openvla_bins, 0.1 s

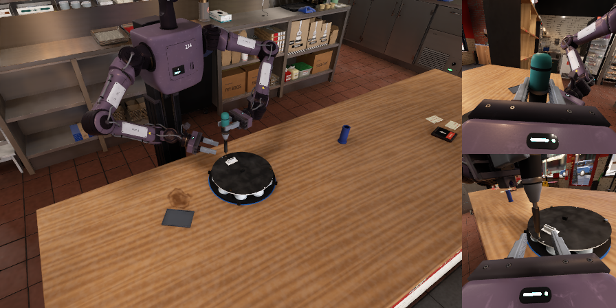R -76 -29 1338, 96 26 6, -13 64 -75, 50. L -31 -123 1247, -75 38 -53, -66 -49 58, 36. Base. Camera 928, 0 -77 -64

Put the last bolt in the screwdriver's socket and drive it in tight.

128 128 128 128 128 128 116 128 130 129 128 128 128 2 128 128 128
